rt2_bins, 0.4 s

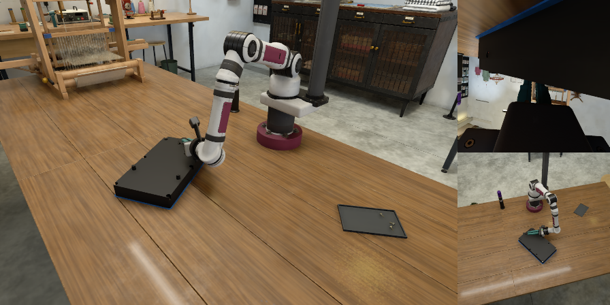R 332 -130 55, -27 -91 -32, 96 -28 0, 6. Camera 803 615 538, -57 -64 -52, -75 66 1

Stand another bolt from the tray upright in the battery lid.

0 128 128 128 128 128 128 188
